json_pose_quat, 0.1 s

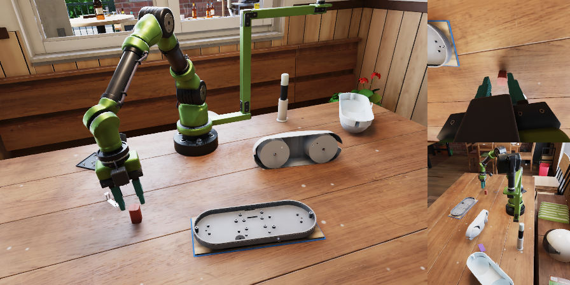R 362 -252 88, 3 10 -99, 3 -99 -10, 38. Camera 967 -203 556, -84 24 -49, 30 95 -5
{"arm": {"position": [0.362, -0.252, 0.088], "rotation": [0.051, -0.999, -0.012, -0.014], "gripper": 0.038}}

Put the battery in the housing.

{"arm": {"position": [0.361, -0.254, 0.083], "rotation": [0.050, -0.999, -0.012, -0.015]}}
